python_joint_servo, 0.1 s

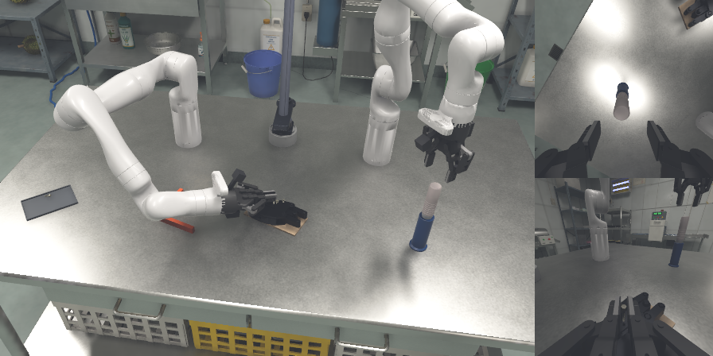R joints -18 81 -46 90 -28 58 135, 402 6 83, -49 85 -20, 87 50 1, 8. L joints 31 22 65 98 -20 73 91, 445 432 273, 0 0 -100, -80 -60 0, 62. Camera 1390 157 978, -76 -12 -64, -15 99 0
right.servo_j([-0.317, 1.419, -0.809, 1.578, -0.487, 1.008, 2.350])
right.gripper.move(0.008)
left.servo_j([0.547, 0.381, 1.127, 1.710, -0.357, 1.277, 1.580])
left.gripper.move(0.062)

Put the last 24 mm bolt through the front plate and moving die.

right.servo_j([-0.316, 1.429, -0.806, 1.573, -0.484, 1.007, 2.354])
right.gripper.move(0.000)
